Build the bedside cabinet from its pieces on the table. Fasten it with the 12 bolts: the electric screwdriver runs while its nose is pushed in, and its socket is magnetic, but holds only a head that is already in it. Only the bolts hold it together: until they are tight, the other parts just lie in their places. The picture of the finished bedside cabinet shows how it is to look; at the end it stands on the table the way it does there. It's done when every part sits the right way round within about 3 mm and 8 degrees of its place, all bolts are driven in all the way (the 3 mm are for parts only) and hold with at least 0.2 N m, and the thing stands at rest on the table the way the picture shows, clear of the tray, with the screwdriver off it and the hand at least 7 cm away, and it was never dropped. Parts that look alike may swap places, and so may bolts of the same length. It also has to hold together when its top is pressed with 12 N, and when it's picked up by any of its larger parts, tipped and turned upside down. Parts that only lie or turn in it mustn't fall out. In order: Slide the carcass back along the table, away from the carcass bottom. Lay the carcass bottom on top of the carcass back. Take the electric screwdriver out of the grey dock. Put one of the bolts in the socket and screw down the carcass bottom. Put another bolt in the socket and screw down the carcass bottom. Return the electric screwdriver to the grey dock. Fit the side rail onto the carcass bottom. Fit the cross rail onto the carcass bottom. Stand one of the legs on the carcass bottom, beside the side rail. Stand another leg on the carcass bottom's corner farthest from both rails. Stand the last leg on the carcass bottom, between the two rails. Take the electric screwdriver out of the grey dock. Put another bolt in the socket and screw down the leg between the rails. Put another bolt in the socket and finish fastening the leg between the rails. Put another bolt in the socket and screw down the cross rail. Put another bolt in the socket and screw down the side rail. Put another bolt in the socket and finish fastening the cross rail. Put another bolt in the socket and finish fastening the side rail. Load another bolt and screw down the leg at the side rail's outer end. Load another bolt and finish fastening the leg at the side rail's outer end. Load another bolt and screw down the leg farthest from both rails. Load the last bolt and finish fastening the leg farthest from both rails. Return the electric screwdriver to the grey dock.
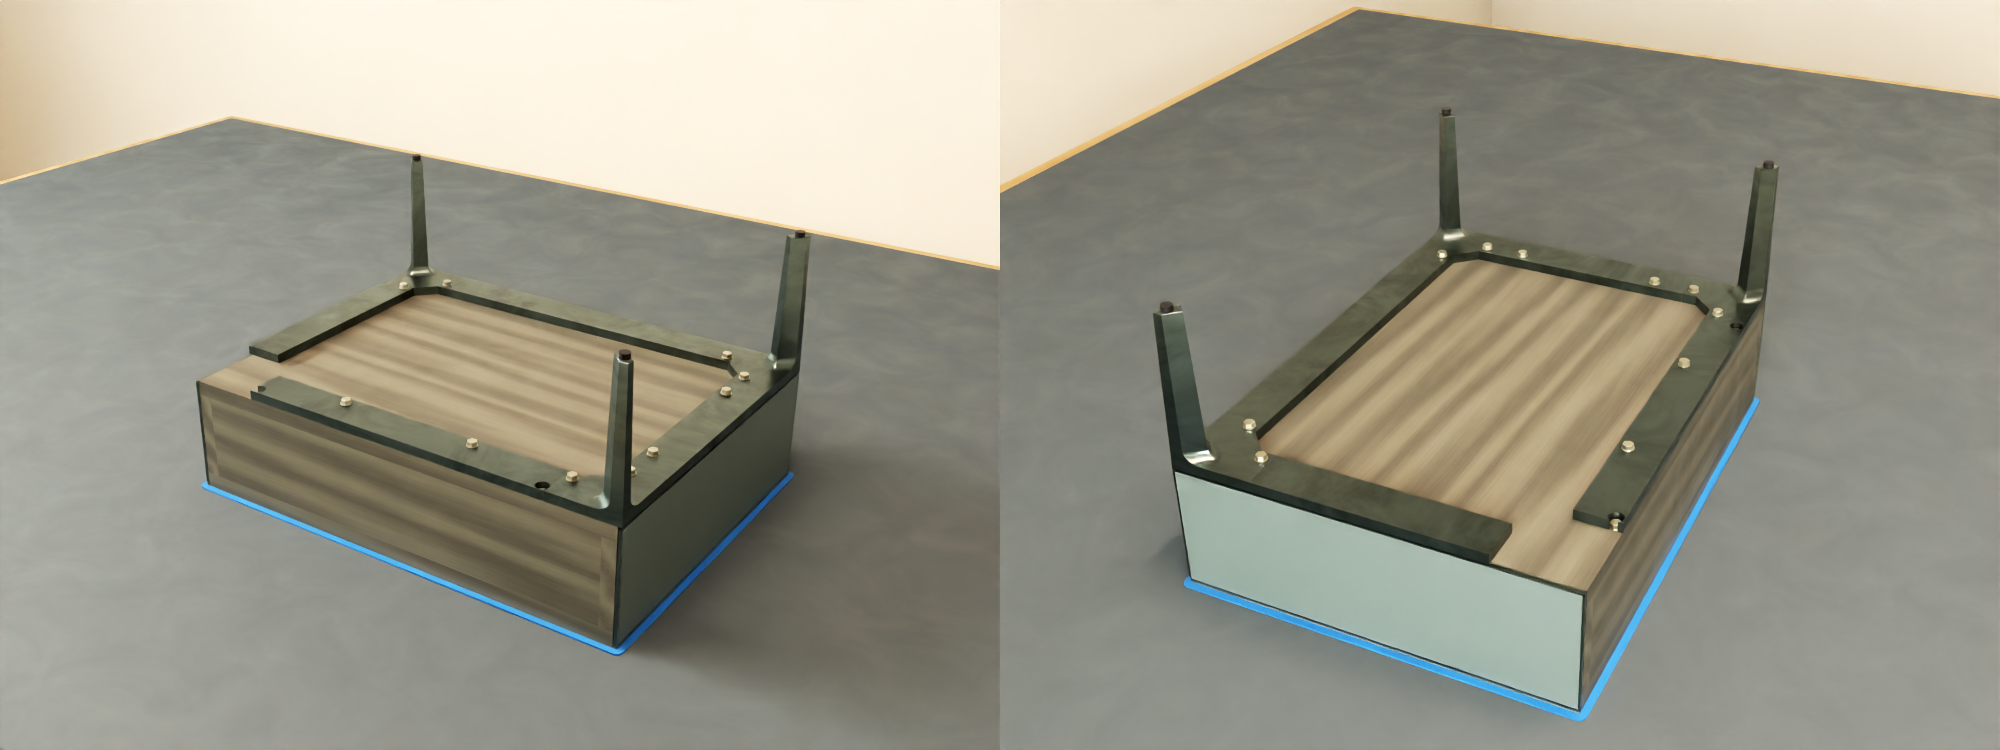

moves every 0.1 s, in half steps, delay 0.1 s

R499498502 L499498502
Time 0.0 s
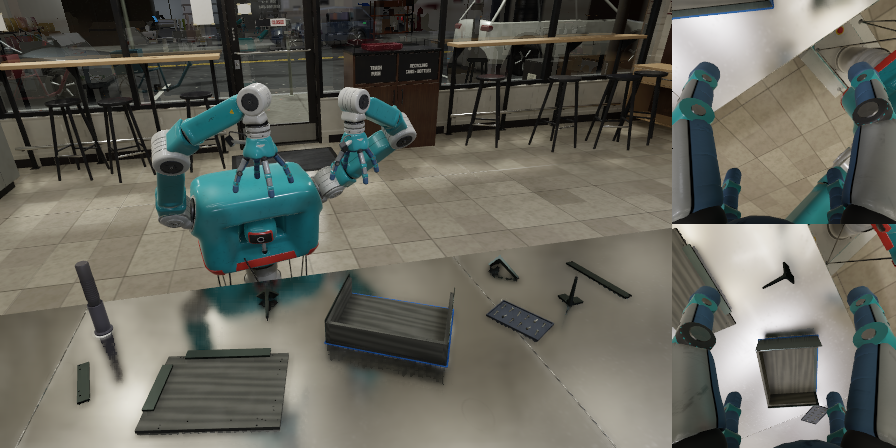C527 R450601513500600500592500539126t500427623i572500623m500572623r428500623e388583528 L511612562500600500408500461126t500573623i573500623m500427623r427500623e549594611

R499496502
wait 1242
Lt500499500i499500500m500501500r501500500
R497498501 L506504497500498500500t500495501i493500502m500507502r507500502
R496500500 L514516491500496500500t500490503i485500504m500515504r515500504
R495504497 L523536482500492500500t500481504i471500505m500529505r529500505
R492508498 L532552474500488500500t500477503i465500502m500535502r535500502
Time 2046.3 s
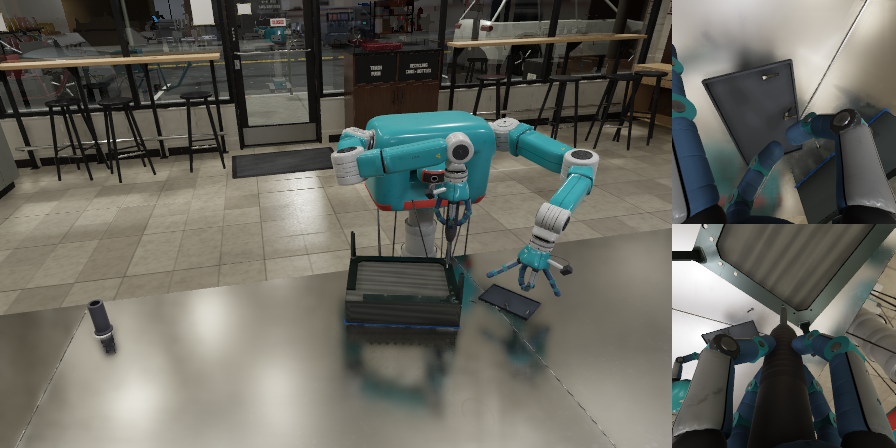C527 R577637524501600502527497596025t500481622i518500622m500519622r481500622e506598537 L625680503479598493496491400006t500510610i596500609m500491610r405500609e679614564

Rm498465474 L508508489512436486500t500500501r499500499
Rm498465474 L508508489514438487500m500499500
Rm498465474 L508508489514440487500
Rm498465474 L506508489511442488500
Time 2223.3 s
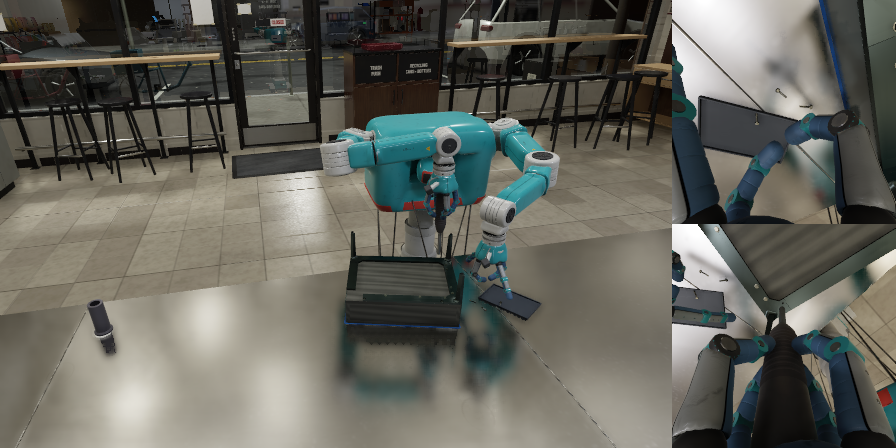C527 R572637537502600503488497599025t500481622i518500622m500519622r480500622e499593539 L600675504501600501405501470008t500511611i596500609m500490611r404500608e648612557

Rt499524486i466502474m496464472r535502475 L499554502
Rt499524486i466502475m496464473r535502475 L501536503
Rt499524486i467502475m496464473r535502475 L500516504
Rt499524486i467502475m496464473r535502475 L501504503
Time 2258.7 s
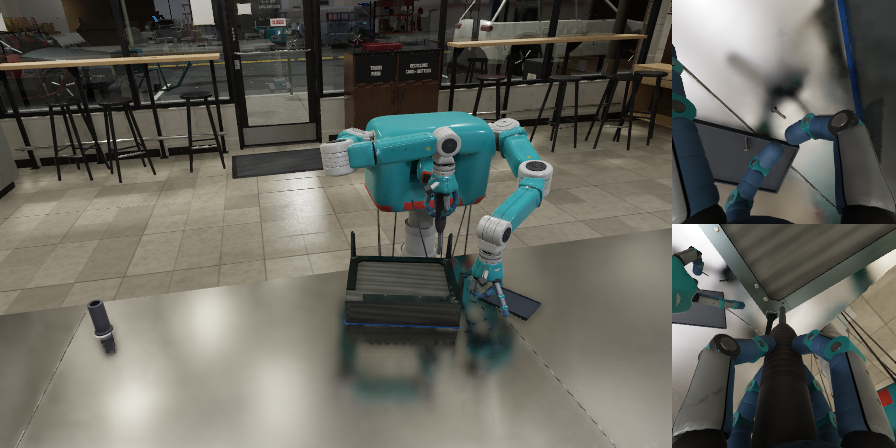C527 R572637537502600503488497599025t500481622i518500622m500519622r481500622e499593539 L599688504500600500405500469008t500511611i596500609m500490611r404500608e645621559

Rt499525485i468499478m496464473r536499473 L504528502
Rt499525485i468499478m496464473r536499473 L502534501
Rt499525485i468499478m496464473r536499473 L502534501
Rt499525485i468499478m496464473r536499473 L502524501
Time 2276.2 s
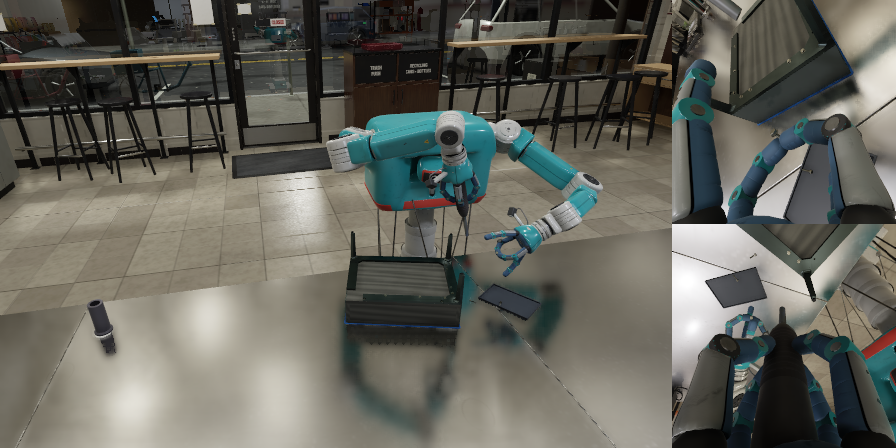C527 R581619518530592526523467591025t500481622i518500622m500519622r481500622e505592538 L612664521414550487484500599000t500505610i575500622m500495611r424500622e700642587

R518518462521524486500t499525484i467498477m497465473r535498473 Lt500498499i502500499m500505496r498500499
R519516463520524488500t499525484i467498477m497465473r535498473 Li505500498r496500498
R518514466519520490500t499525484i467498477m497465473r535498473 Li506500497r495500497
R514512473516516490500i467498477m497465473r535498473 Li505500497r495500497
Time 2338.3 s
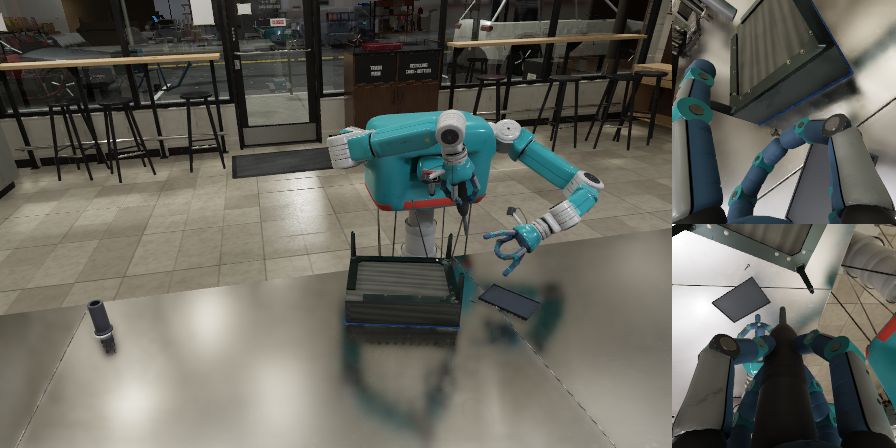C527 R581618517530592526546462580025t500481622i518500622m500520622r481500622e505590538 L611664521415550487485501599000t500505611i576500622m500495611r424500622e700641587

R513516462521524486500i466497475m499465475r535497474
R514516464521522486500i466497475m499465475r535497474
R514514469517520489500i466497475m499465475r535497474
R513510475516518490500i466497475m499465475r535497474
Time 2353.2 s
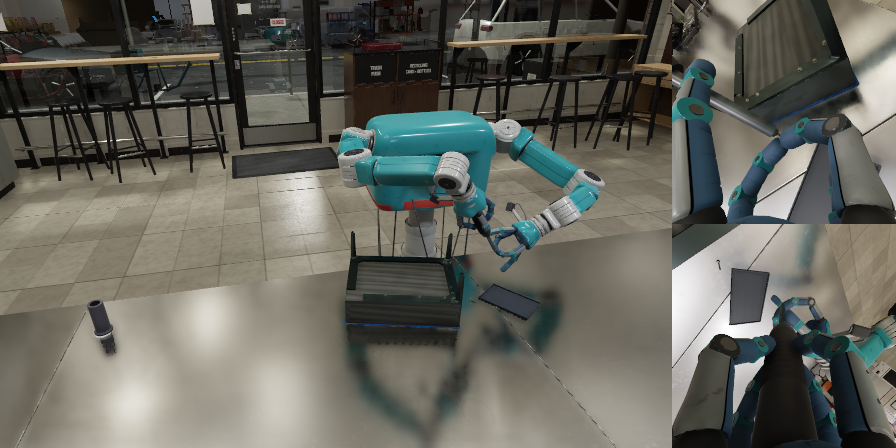C527 R590630507551579535581443511025t500481622i518500622m500520622r481500622e511600537 L609660519416552485479494598000t500505611i576500622m500495611r424500622e699637583

Ri466497474r535497474 L499498502499492497500
Ri466497474r535497474 L499496502506502501500
Ri466497474r535497474 L501496503508506502500
Ri466497474r535497474 L502496501505506503500m500509492
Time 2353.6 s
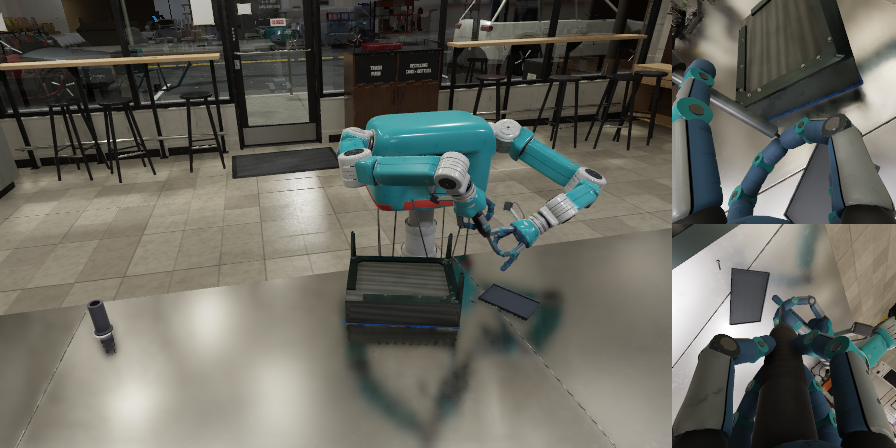C527 R590630507551579535581443511025t500481622i518500622m500520622r481500622e511600537 L609660519416553484477492597000t500505611i576500622m500495611r424500622e699636583

Ri466497474r535497474
Ri466497474r535497474
Ri466497474r535497474
Ri466497474r535497474
Ri466497474r535497474
Ri466497474r535497474
Ri466497474r535497474
Ri466497474r535497474
Ri466497474r535497474
Ri466497474r535497474
Ri466497474r535497474
Ri466497474r535497474
Ri466497474r535497474
Ri466497474r535497474
Ri466497474r535497474
Ri466497474r535497474
Ri466497474r535497474
Ri466497474r535497474
Ri466497474r535497474
Ri466497474r535497474
Ri466497474r535497474
Ri466497474r535497474
Ri466497474r535497474
Ri466497474r535497474
Ri466497474r535497474
Ri466497474r535497474
Ri466497474r535497474
Ri466497474r535497474
Ri466497474r535497474
Ri466497474r535497474
Ri466497474r535497474
Ri466497474r535497474
Ri466497474r535497474 L499498502t500497499m500507494
Ri466497474r535497474 Lt500499500m500503498
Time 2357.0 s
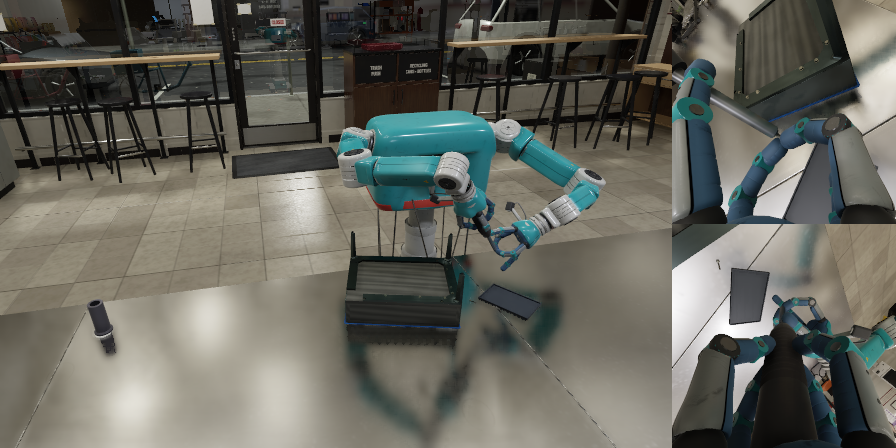C527 R590630507551579535581443511025t500481622i518500622m500519622r481500622e511600537 L609660519416552487479491597000t500505611i576500622m500495611r424500622e698637583

Ri466497474r535497474 Lt500501500m500499500
Ri466497474r535497474 Lt500502500m500498500
Ri466497474r535497474 Lt500504500m500496500
Ri466497474r535497474 Lt500505500m500495500
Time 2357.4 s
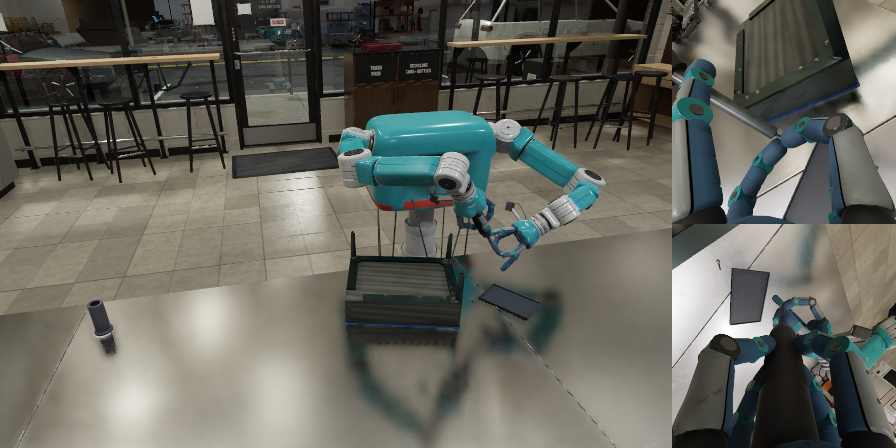C527 R590630507551579534581443511025t500481622i518500622m500519622r481500622e511600537 L609660519416552487479491597001t500507611i576500622m500493611r424500622e698637583

Ri466497474r535497474 Lt500506500i507500497m500494500r491500495
Ri466497474r535497474 Li515500491m500495500r486500492
Ri466497474r535497474 Li515500490r486500492
Ri466497474r535497474 Li513500491r488500492
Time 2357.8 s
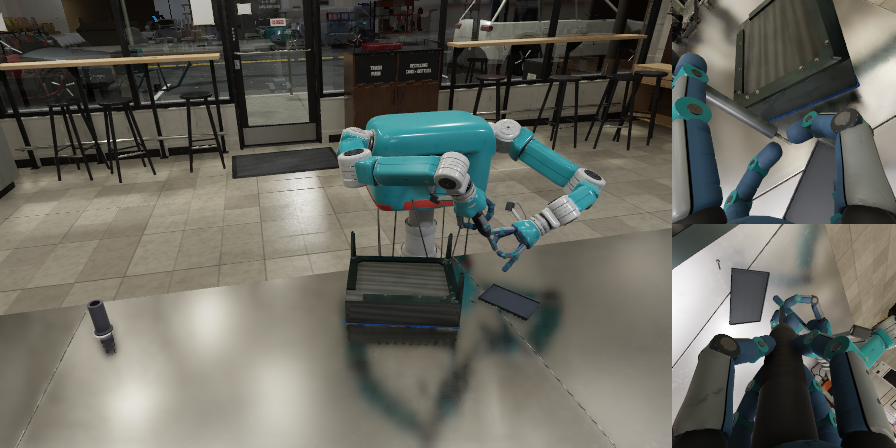C527 R590630507551579535581443511025t500481622i518500622m500520622r481500622e511600537 L609660519416552487479491597012t500513611i583500618m500488611r415500617e698637583

Ri466497474r535497474 Li512500491r492500494
Ri466497474r535497474 L499494502497502501500i513500490
Ri466497474r535497474 L499494502495502502500i514500488r497500497
Ri466497474r535497474 L500496500492504503500i512500488
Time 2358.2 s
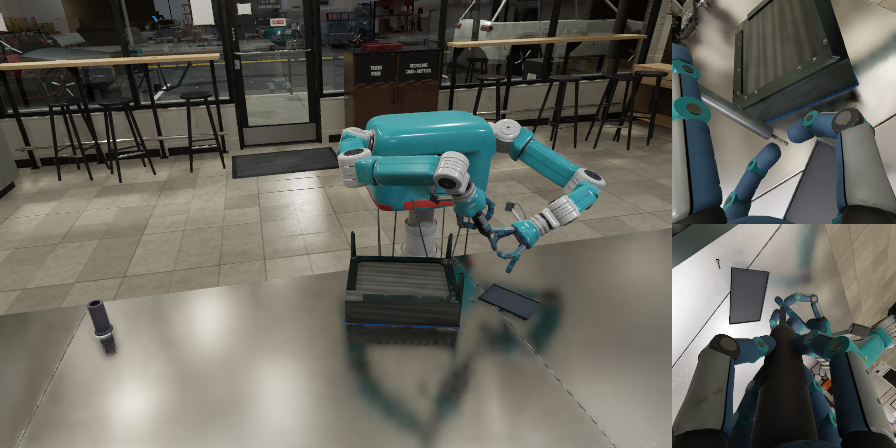C527 R590630507551579535581443511025t500481622i518500622m500519622r481500622e511600537 L609660519415552487480492598013t500513611i591500613m500487611r405500610e698637583

Ri466497474r535497474 L499498502493504501500i508500492
R499492502i466497474r535497474 L501498503496502500500i502500498
R497490501i466497474r535497474 L501500503
R496488500i466497474r535497474 L504502505
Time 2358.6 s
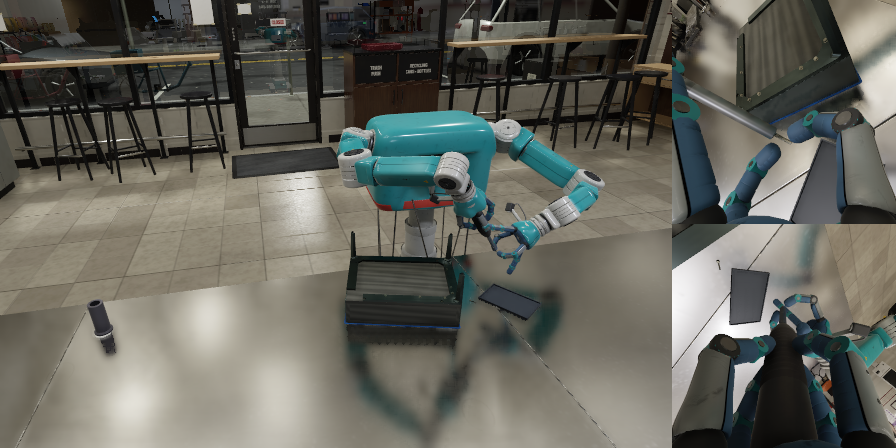C527 R590629507551579535581443511025t500481622i518500622m500519622r481500622e511600537 L609660519415551487482496598013t500513611i597500607m500487611r404500609e698638583

R494486499i466497474r535497474 L504504505i500500499
R492484498i466497474r535497474 L506504505
R491482495i466497474r535497474 L508506506i501500499
R489482494i466497474r535497474 L511504508
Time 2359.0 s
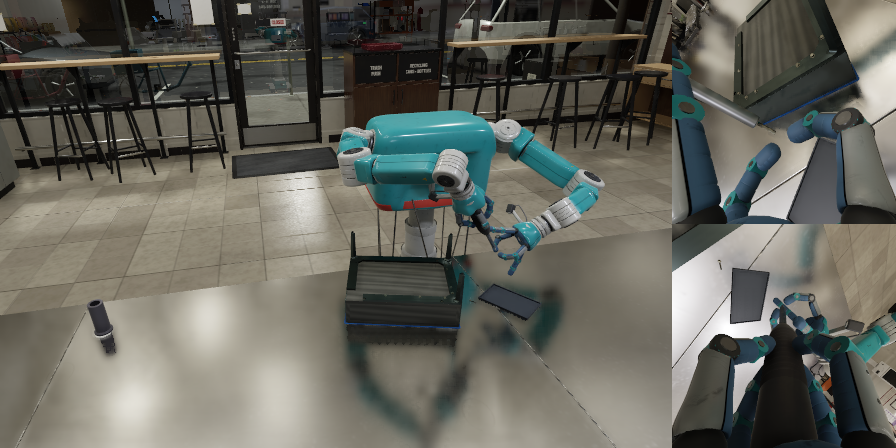C527 R589627506551579535581443511025t500481622i518500622m500519622r481500622e511599537 L610662520415551487482496598013t500513611i595500610m500487611r404500609e699639584

R487486495i466497474r535497474 L513500509i503500497
R479492496i466497474r535497474 L516496508i502500498
R475498496i466497474r535497474e484496501 L520494506i502500498
R474500498i466497474r535497474 L522490505
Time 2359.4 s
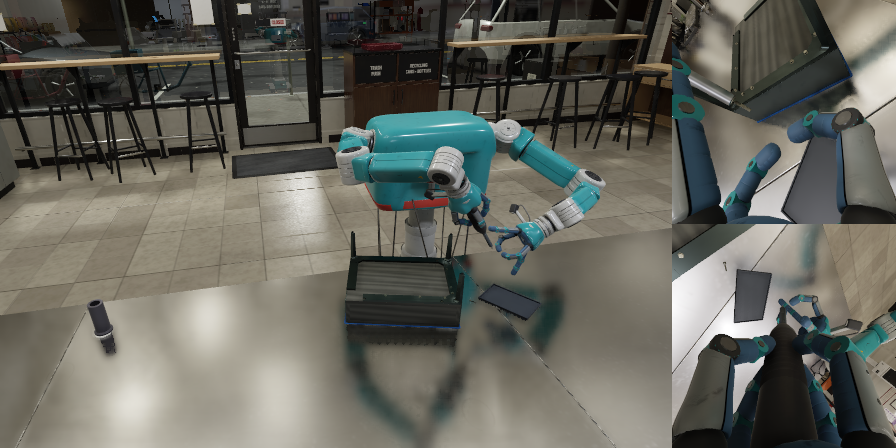C527 R585626504551579535581443511025t500481622i518500622m500519622r481500622e509598537 L614662521415551487482496598013t500513611i595500610m500487611r404500609e701638587

R472498501499500502500i466497474r535497474 L521486507
R457494514495498506500i466497474r535497475 L513492505504496497500
R439482527491496509500i466497474r535497475 L506496501509490496500
R425474540488494514500i466497474r535497474e424474517 L503502504521480490500
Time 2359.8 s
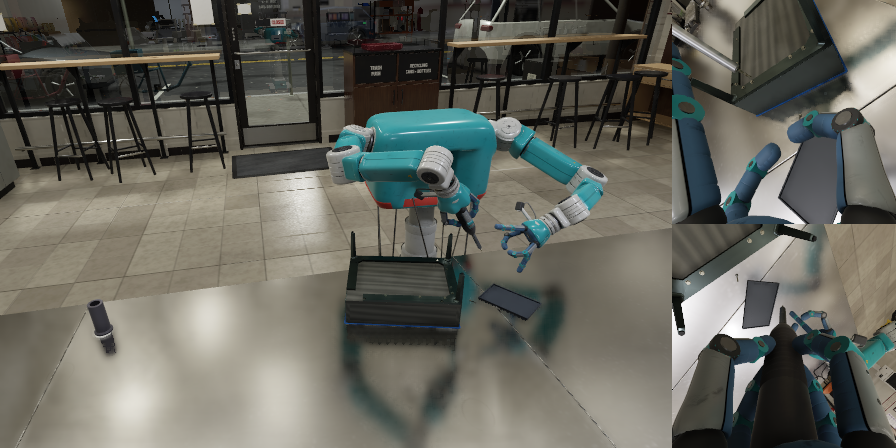C527 R577626506548581533583446513025t500481622i518500622m500519622r481500622e503597538 L617661521416552486480494598013t500513611i595500610m500487611r404500609e703636589

R421470544487494516500i466497474r535497474 L504506505530472486500i502500498e514472491
R420470546487494516500i466497474r535497474e426468529 L510510503535466484500
R416478544486494518500i466497474r535497474 L509518500542462484500e508470480
R416466544485494517500i466497474r535497474 L508508497543460482500t500499500m500501500
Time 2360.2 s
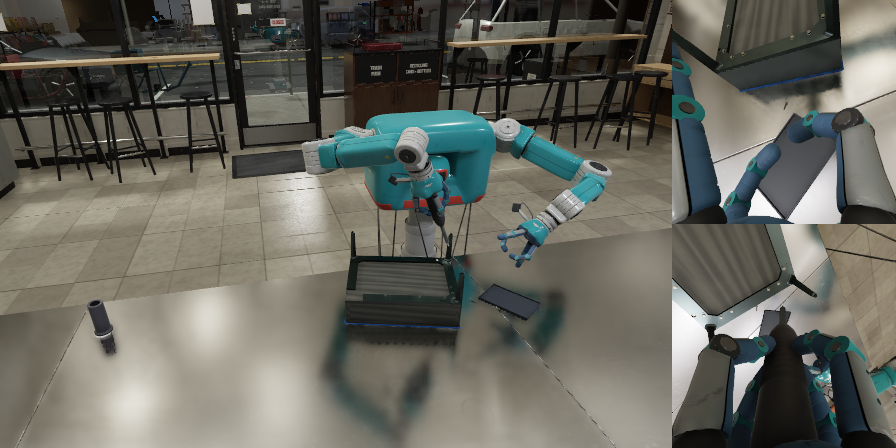C527 R557621515535590525589460523025t500481622i518500622m500519622r481500622e482590544 L619665521427566482454472584013t500513611i594500610m500487611r404500609e705629586

R415468550487494516500i466497474r535497474 L508508502541460481500i503500497
R416474549487494516500i466497474r535497474 L510514503541460481500
R419476543486494518500i466497474r535497474 L512514499541460481500i502500498
R416474544486494518500i466497474r535497474 L510514498541460481500i503500497
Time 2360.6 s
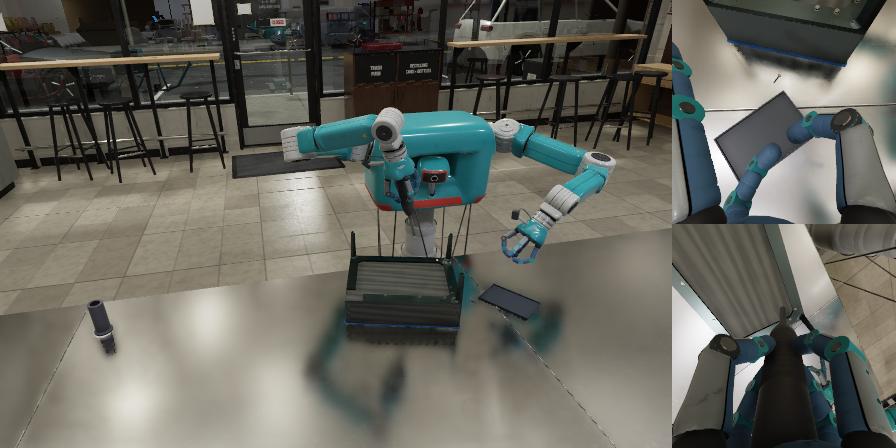C527 R538616525522596516592474530025t500481622i518500622m500519622r481500622e468585554 L622668521442581486427458554012t500512611i594500610m500487611r404500609e703621581

R414472548487494516500i466497474r535497474 L507512499541458483500i502500498
R415472546487494516500i466497474r535497474e445476562 L509512500532454483500t500498499i501500499m500503498r501500501
R420474542486494518500i466497474r535497474 L512514499524450481500t500496497i499500501m500507496r504500503
R430484538487494516500i466497474r535497474 L509514500518448478500t500495497i496500504m500507496r505500504
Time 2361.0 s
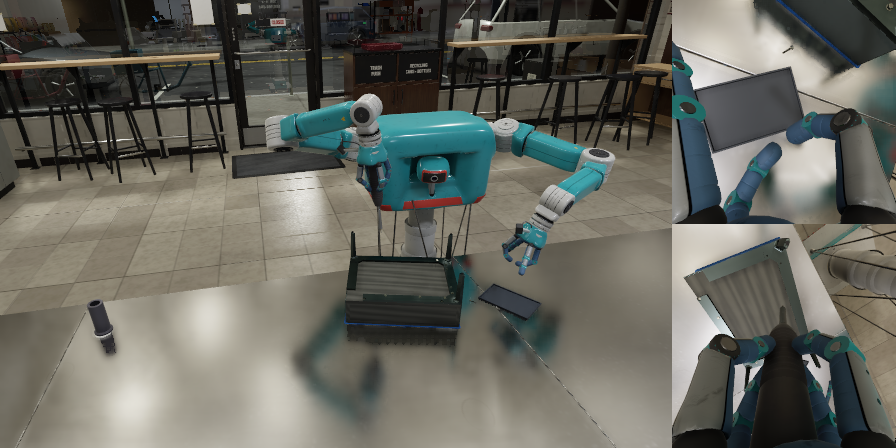C527 R519611534510599506592489536025t500481622i518500622m500519622r481500622e456580567 L624672521458590490410460515008t500511610i593500611m500490609r405500609e699617576

R441502530491496513500i466497474r535497474 L509512500518446478500t500501501i503500497m500498501r499500499
R460532520494498508500i466497474r535497474 L509512500518446478500t500502502m500497503
R478558511i466497474r535497474 L510512498516446477500m500497503
R493574505499498502500i466497474r535497474 L510512498516446477500m500499502
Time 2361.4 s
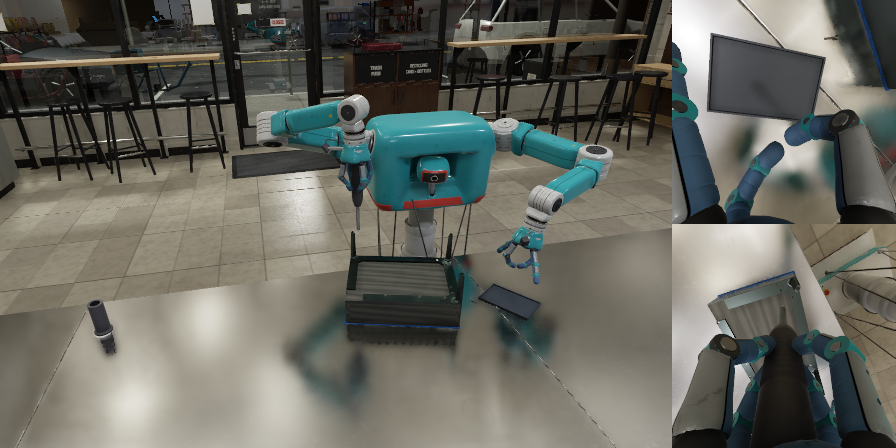C527 R510618538503600500592497539025t500481622i518500622m500520622r481500622e448582575 L627676521478597490407476472008t500511610i595500609m500490610r405500609e693613572

R501576503i466497474r535497474 L509512500517446480500
R502564501i466497474r535497474 L509510500515448481500
R500548500i466497474r535497474 L509510500515454481500
R500530500i466497474r535497474 L504506500512466486500t500499501
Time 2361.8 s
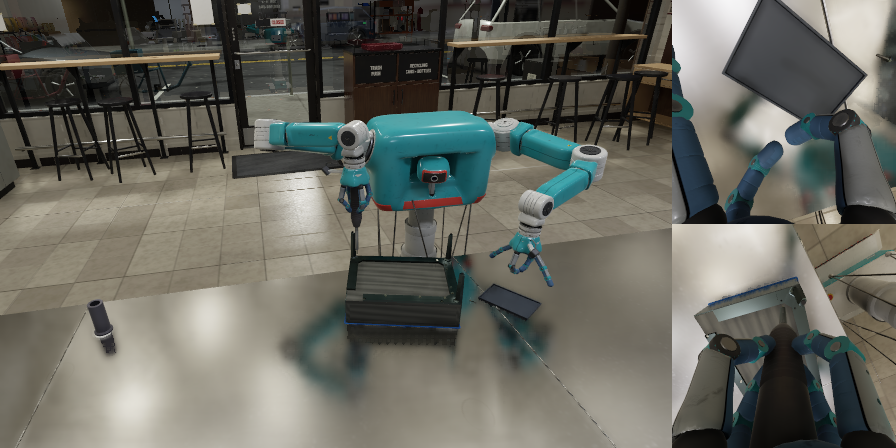C527 R510634538503600500592497539025t500481622i518500622m500519622r481500622e447586576 L629679521496600497423495437008t500511611i596500608m500489611r404500609e686612567

R502518501i466497474r535497474 L504504502506480492500
R501506503i466497474r535497474 L504500502502490496500
Ri466497474r535497474
Ri466497474r535497474
